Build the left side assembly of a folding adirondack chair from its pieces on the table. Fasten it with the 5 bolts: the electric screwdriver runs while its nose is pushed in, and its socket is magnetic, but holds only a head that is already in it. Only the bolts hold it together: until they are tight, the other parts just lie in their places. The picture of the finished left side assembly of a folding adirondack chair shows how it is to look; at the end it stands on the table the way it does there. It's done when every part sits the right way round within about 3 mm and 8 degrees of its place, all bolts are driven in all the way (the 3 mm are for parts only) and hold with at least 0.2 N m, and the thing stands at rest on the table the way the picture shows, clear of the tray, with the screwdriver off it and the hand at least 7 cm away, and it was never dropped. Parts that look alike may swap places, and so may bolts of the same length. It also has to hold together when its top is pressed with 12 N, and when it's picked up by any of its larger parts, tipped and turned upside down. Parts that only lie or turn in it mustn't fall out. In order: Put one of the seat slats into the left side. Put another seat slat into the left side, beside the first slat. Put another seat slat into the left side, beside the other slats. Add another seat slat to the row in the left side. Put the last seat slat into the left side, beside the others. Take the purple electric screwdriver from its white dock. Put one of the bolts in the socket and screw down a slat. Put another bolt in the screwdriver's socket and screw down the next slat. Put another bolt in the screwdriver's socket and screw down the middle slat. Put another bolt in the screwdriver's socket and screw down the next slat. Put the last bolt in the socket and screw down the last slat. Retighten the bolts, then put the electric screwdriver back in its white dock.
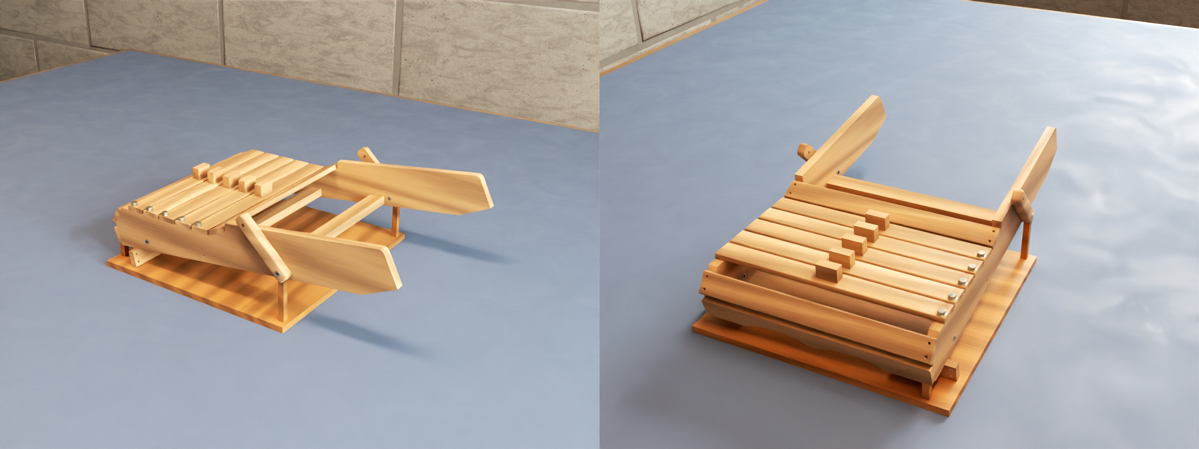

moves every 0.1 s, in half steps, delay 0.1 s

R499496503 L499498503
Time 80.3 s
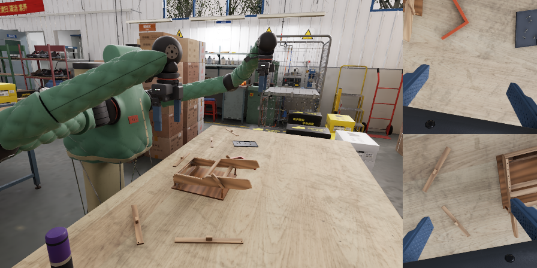C518 R476551426500600500538500592110e370551387 L576534531500600500538500592110e552532643

R499496503
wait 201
R499498503
Re504494498 L497498503
hold
Re500486500
Re500488500 Le504500494
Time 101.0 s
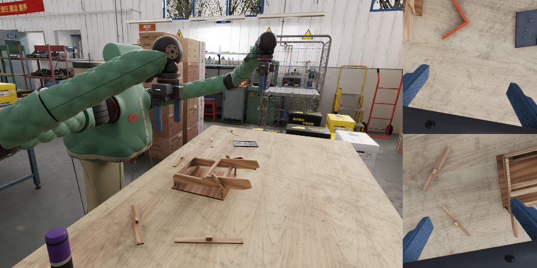C518 R476551426500600500538500592110e369549387 L576533531500600500538500592110e552531643

Re500482500
Re497480499 Le505490498
Re497480499 Le505492498
Re497476499 Le505486498
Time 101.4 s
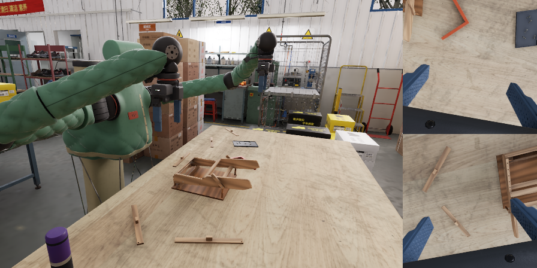C518 R476551426500600500538500592110e367546387 L576534531500600500538500592110e552529644

Re497476499 Le505490498
R499498503e497474499 L499500503e505488498
Re496472500 Le504484498
Re496470500 Le504484498
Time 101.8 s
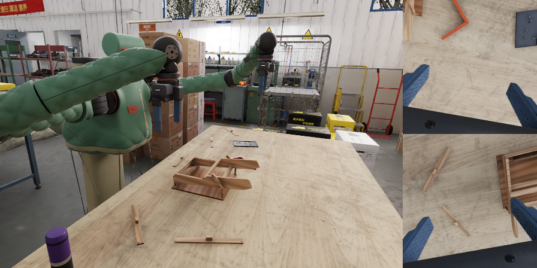C518 R476551426500600500538500592110e364539387 L576534531500600500538500592110e553524647

Re497470499 Le505486498
Re497466499 Le505482498
Re497466499 Le504482498
Re497464499 Le504482498
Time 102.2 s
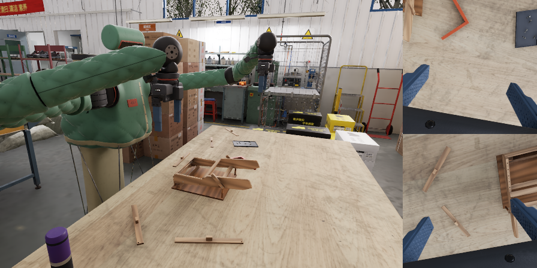C518 R476551426500600500538500592110e362534387 L576534531500600500538500592110e553521648

Re497464499 Le504482498
Re500462500 Le504480498
Re500464500 Le503482497
Re502464499 Le503480497
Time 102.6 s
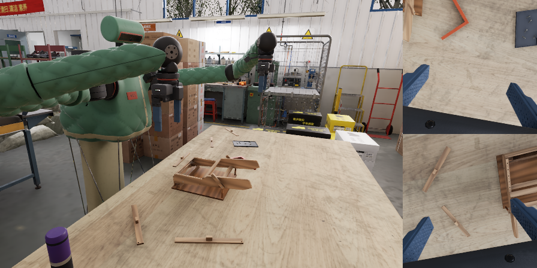C518 R476551426500600500538500592110e359524387 L576534531500600500538500592110e554515650

Re502464499 Le503482497
Re502464499 Le503480497
Re504466498 Le502484495
Re504468500 Le502484495
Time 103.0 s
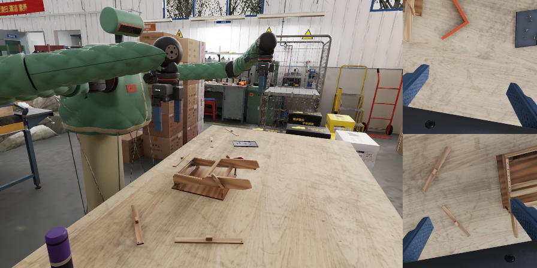C518 R476551426500600500538500592110e357518387 L576534531500600500538500592110e554511651

Re506470499 Le502484495
Re506470499
Re508470499 Le501486493
Re508474499
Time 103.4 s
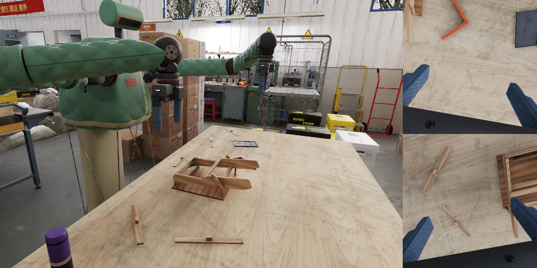C518 R476551426500600500538500592110e356509388 L576534531500600500538500592110e554506653

R499494503e510476498 L499494503
Re510478498
hold
Re511486500
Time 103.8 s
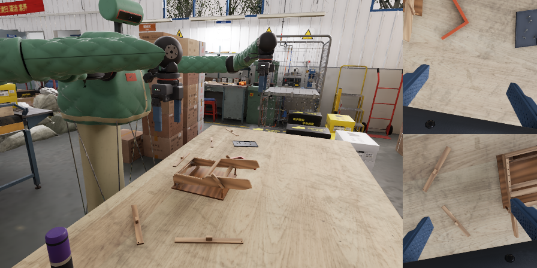C518 R476551426500600500538500592110e356505388 L576534531500600500538500592110e554503653

hold
R499492503e513484499
hold
L499492503
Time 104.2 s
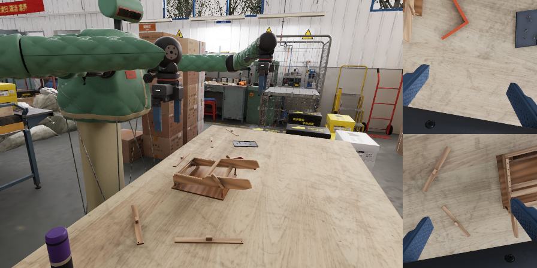C518 R476551426500600500538500592110e355502388 L576534531500600501538500592110e554501654

L497496503
hold
hold
hold
hold
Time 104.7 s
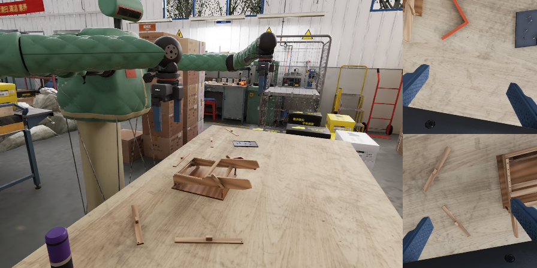C518 R476551426500600500538500592110e355502388 L576534531500600500538500592110e554502654

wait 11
R493498499
R488498492500502500460
R480512485500514500460
R476532480500532500460
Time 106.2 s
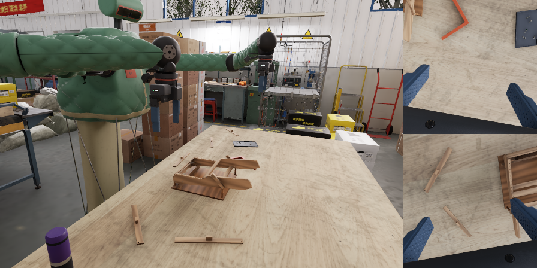C518 R474551424500600500539500592105e354502388 L576534531500600500538500592110e554501654

R473552479500554500460
R472560477498570501462
R472564475498582501500
R472562477499588498500
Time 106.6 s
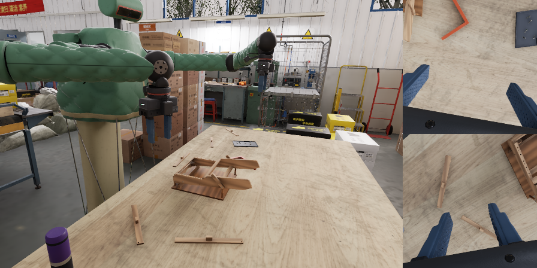C518 R469563419499600500573501569041e347504389 L576534531500600500538500592110e554501654

R475558478499592498500
R475556478500592500500
R476558480500592500500
R478556479498592501500
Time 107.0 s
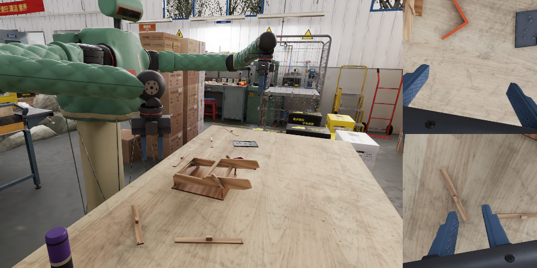C518 R464576414500600500599500511034e341506390 L576534531500600500538500592110e554502654

R479556481498592501500
R479556481500590500500
R477558482499590498500
R476562480499590498500
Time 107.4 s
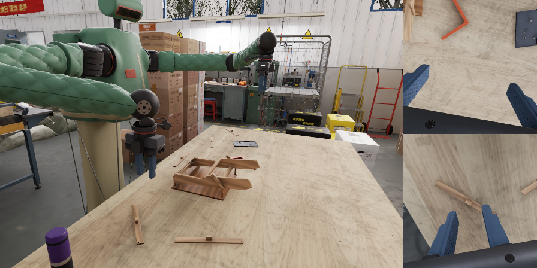C518 R459590409499600500581501441034e337507392 L576534531500600500538500592110e554502654

R475564478498584501500
R476564480500574500500
R479560483500560500500
R484552488499540498500
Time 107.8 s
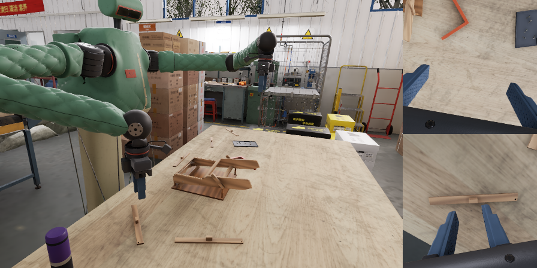C518 R455602405500600500544501410034e335508392 L576534531500600500538500592110e554502654

R490540493497520499500
R494530496498508501500
R496516500500502500500
hold
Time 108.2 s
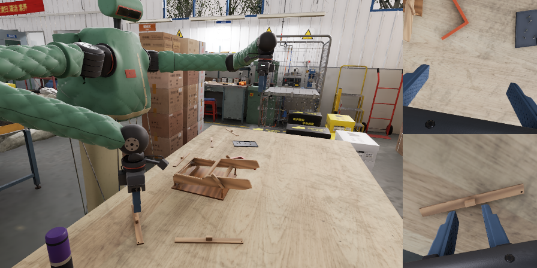C518 R453611403499600500531500405034e336509392 L576534531500600500538500592110e554502654

hold
hold
hold
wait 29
R499504503
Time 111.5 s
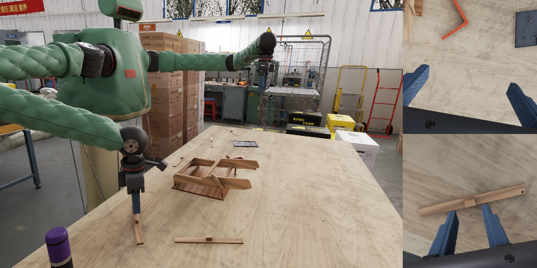C518 R453611403500600500531500405034e336509392 L576534531500600500538500592110e554502654

R499518503500498500500
R499534503500496500500
R497542503
R497540503
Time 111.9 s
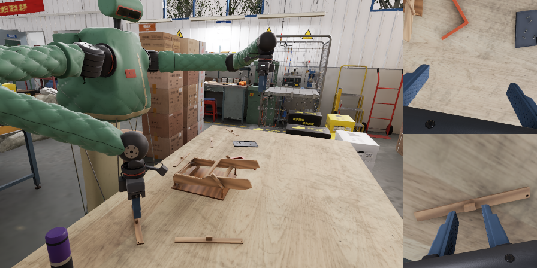C518 R453618403499600500533500406034e338511391 L576534531500600500538500592110e554502654

R499528503499498498500
R498516501
hold
hold
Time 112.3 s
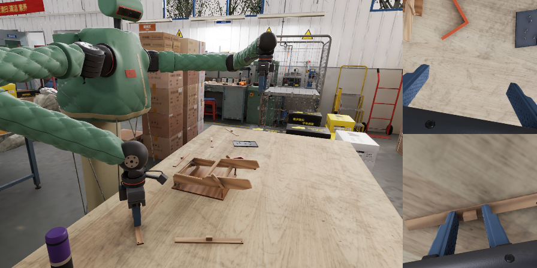C518 R453623403500600500534500406034e339512391 L576534531500600500538500592110e554502654

hold
R499496503500500500466
hold
hold
hold
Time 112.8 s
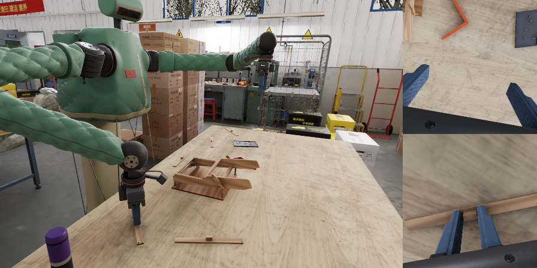C518 R453623403500600500534500406017e339512391 L576534531500600500538500592110e554502654

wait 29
R499494503
R499480503
R500460504
R506436513500506500500
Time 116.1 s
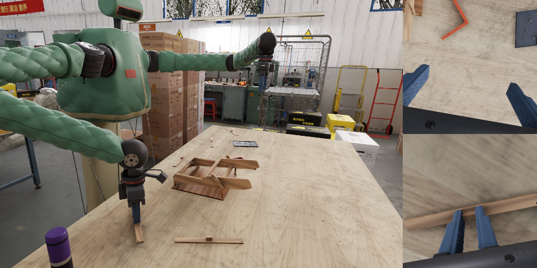C518 R453620403500600500534500406017e338512391 L576534531500600500538500592110e554502654

R511418526500512500500
R523414547500516500500
R531424565498520501500
R538446582501524502500
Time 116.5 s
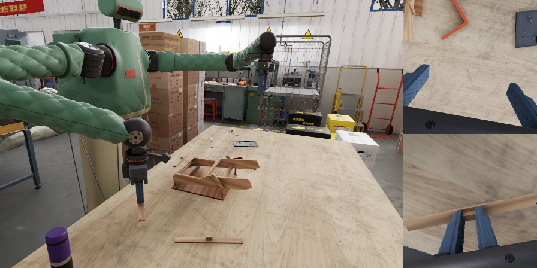C518 R457603412500600500523500403017e338509391 L576533531500600500538500592110e554502654

R544460590501526502500
R548470593500528500500e578520483
R548478595500528500500
R550482598500530500500
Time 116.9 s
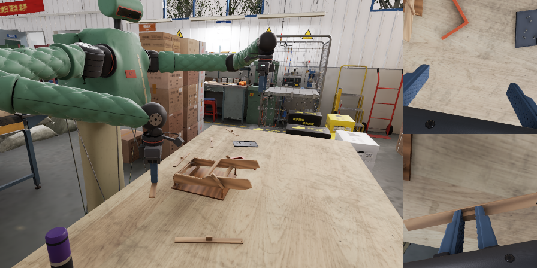C518 R465598427500600500507500400017e346512389 L576534531500600500538500592110e554502654

R551486600500530500500
R550492598500530500500
R547496595500530500500
R547498595500528500500
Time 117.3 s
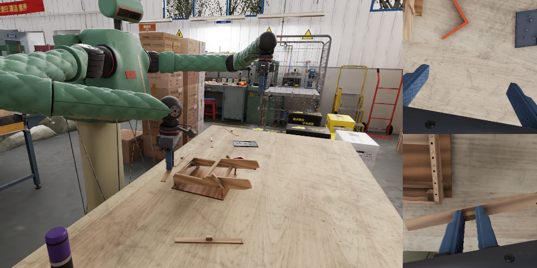C518 R475596447500600500486500401017e365517387 L576534531500600500538500592110e554502653

R550500598502526499500
R550502594502522499500
R547506591500520500500
R541510583499514498500
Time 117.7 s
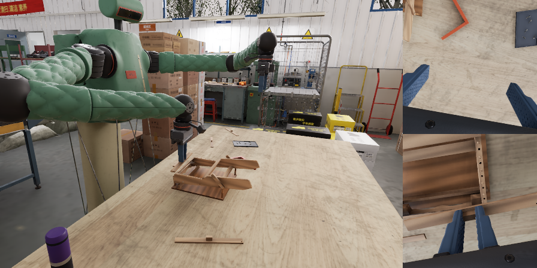C518 R486597466500600500468500405017e385524388 L576534531500600500538500592110e554502653

R533514571499510498500e585528519
R520518546
R511520524
R502516510
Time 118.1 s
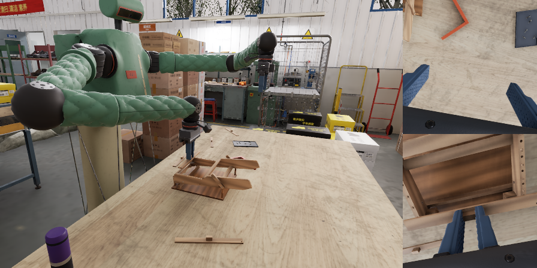C518 R492601478500600500462500407017e401529391 L576534531500600500538500592110e554502653

hold
hold
hold
hold
hold
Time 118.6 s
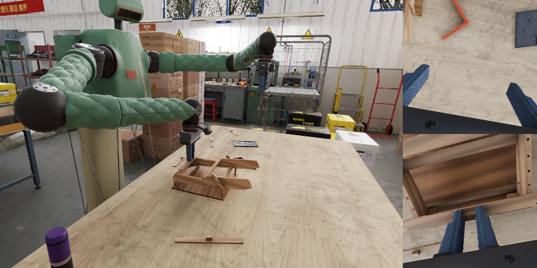C518 R492602479500600500462500407017e402531392 L576534531500600500538500592110e554502653

hold
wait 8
R499502503
R496506502
R496510502
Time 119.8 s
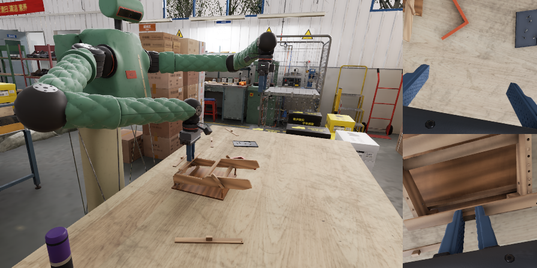C518 R492603479500600500462500407017e402531392 L576534531500600500538500592110e554502653

R499510503
R499510503
R499508503
R499504503
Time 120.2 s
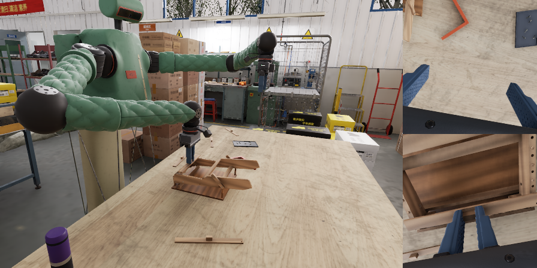C518 R492606479500600500462500407017e402532392 L576534531500600500538500592110e554502653

R499502503
R499502503
R499504503
R499502503
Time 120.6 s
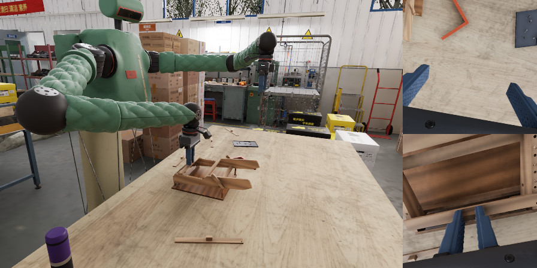C518 R492607479500600500462500407017e402533392 L576534531500600500538500592110e554502653

R499502503
hold
R499498503501500502515
R499496503
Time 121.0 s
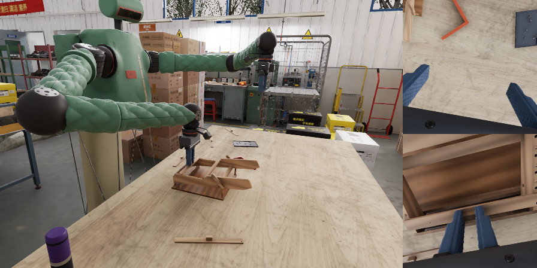C518 R492607479500600500462500407017e402533392 L576534531500600500538500592110e554502653

hold
hold
hold
R499486503
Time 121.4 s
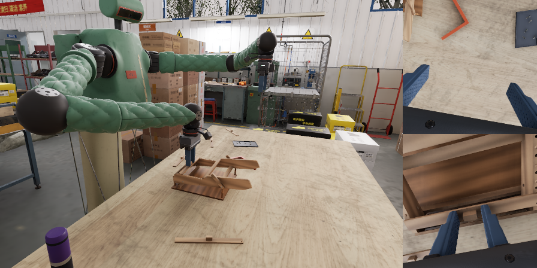C518 R492607479499600500462500407032e402533392 L576534531500600500538500592110e554502653

R499472503
R499460503
R498458501
R496468502
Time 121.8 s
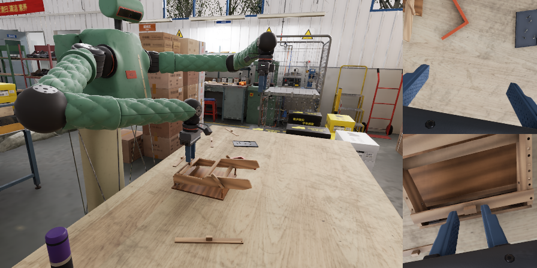C518 R492602479500600500462500407032e402531392 L576534531500600500538500592110e554502653

hold
hold
R501498502
hold
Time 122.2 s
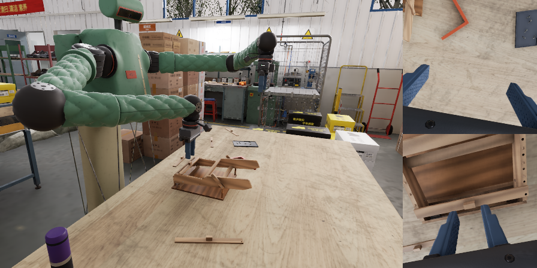C518 R492599478500600500462500407032e401530392 L576534531500600500538500592110e554502653

hold
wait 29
R498494505
R497482517
R492474536499500498505
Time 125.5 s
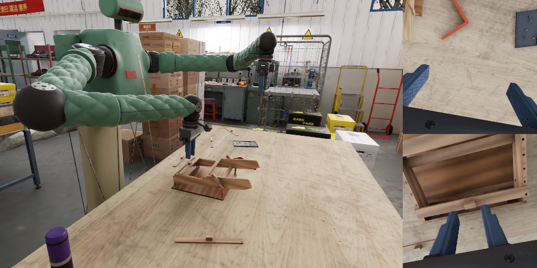C518 R492598480500600501462500407032e402530392 L576534531500600500538500592110e554502653

R485482566e550506513
R479498590498498501500
R477512602
R475518607500496500497
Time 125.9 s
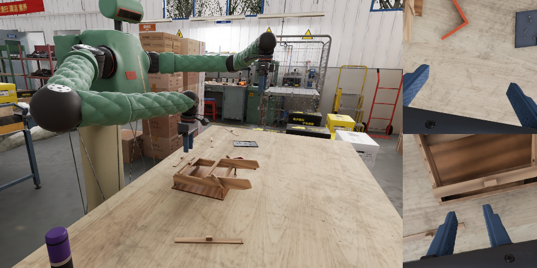C518 R488597496500600500463500407037e414533395 L576534531500600500538500592110e554502653

R474522604500496500500
R475524603500496500500
R476528600e576544547
R478530595500496500500
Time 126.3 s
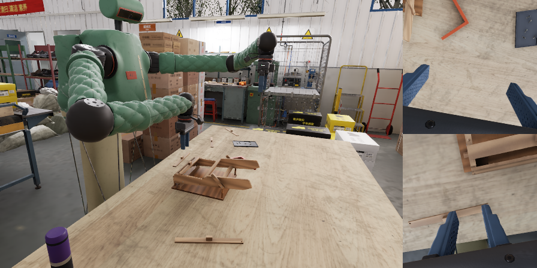C518 R484603516500600500465500406034e429542404 L576534531500600500538500592110e554502653

R482532578
R483536560
R490530533
R496522515
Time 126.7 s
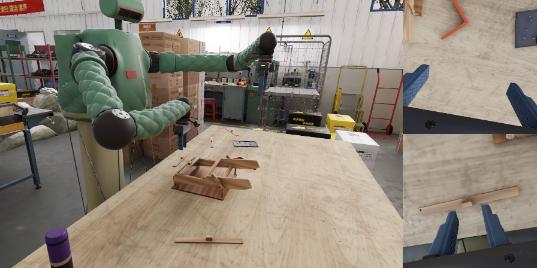C518 R481610529500600499466499406034e438550412 L576534531500600500538500592110e554502653

hold
R496502502
hold
hold
hold
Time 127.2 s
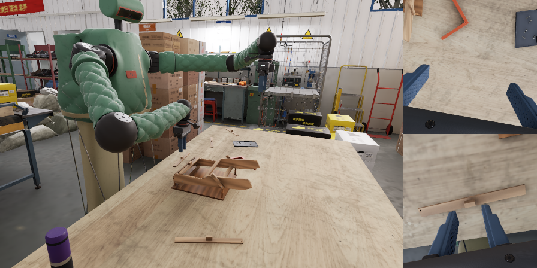C518 R481611529500600500466500406034e438551412 L576534531500600500538500592110e554502653

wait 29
R498510501
R496524502
R495536502e495514502
R496542502
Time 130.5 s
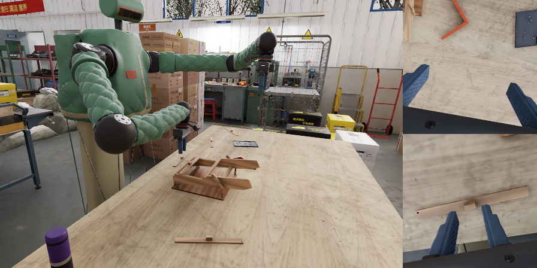C518 R480615530500600500466500406034e437553412 L576534531500600500538500592110e554502653

R498538501
R497528503
R499514503
hold
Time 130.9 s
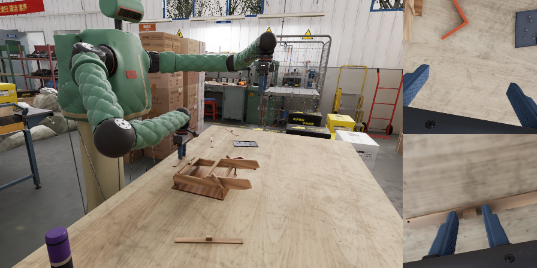C518 R480622530500600500466500406034e436556413 L576534531500600500538500592110e554502653

hold
R498496501500498500466
hold
hold
hold
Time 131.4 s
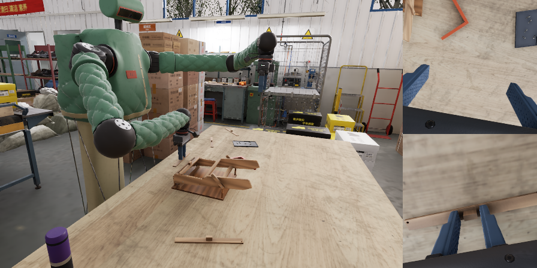C518 R480622530500600500467500405017e436556413 L576534531500600500538500592110e554502653

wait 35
R498494501
R498478501
R498460501500498500500
R498448501500482500500
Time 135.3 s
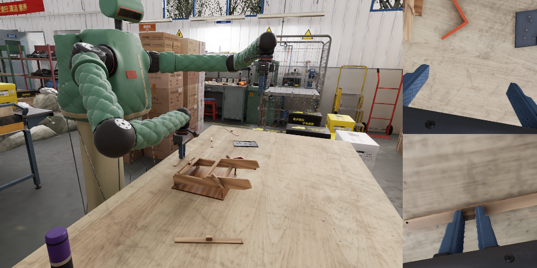C518 R480620530500600500467500405017e436555413 L576534531500600500538500592110e554502653

R497440499500462500500e519452489
R501432493500440500500
R502430486500424500500
R506434473500414500500e501422473
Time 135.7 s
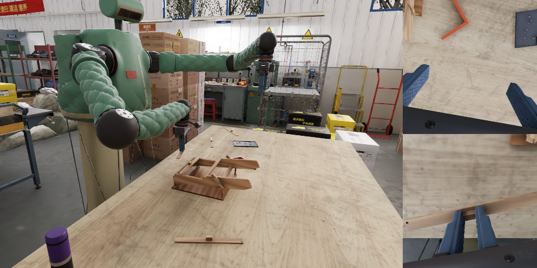C518 R480607529500600500499500400017e440543410 L576534531500600500538500592110e554502653

R510450463500412500500
R515460454500408500500
R514474448501408502500
R516484447500408500500e466448472
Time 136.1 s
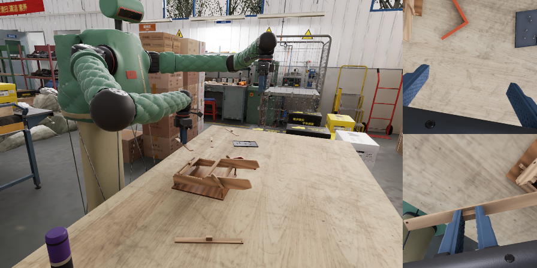C518 R483599522500600500552500414017e438532406 L576534531500600500538500592110e554502653

R516492447500408500500
R516494447500408500500
R514496448500408500500
R515494445500408500500e467466480
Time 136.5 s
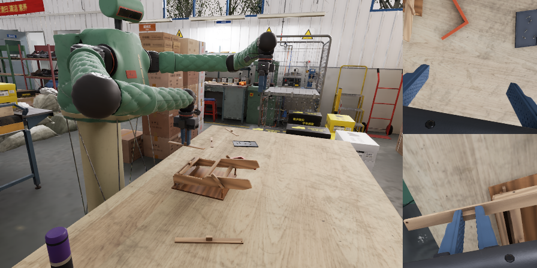C518 R486597509500600500596500471017e428521399 L576534531500600500538500592110e554502653

R517494444500406500500
R517494444500408500500
R517494444499408498500e470472487
R518496437499406498500
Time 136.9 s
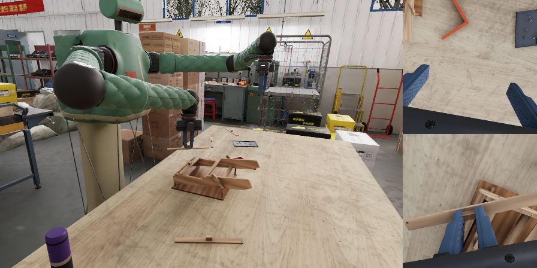C518 R490596497500600500593500536017e420515395 L576534531500600500538500592110e554502653

R519496435498410501500
R519500435498418501500 L499498503
R519506439500430500500e474488492
R515514450500452500500
